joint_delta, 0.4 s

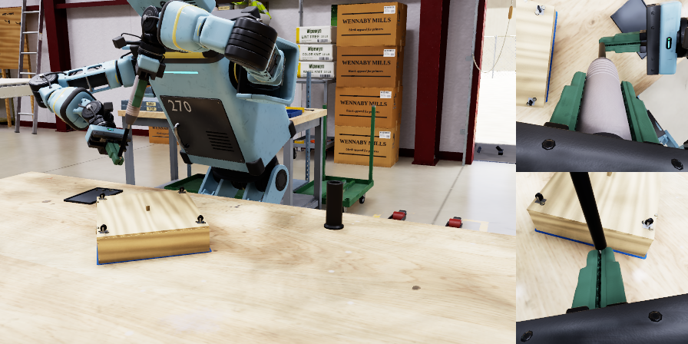R joints 104 47 -103 134 23 -28 -145, 397 -4 888, 31 81 -49, 95 -22 24, 2. L joints 130 36 -76 131 98 -82 61, 371 57 1050, 17 -31 -94, -61 -78 14, 33. Torso joints 391. Base. Camera 1254 1145 1168, -77 -60 -22, -61 79 -1

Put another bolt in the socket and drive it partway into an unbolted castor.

R491499500494494507500498 L483499504503488496329467 T505 B500500500
